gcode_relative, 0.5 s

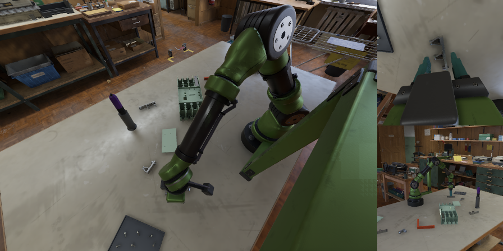R 112 423 35, 3 4 -100, 68 -73 0, 52. Camera 31 449 536, 41 -41 -81, -71 -71 0

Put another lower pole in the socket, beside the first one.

G91 G1 X1.4 Y1.2 Z-18.7 A0.0 B0.1 C-0.4 S52.2
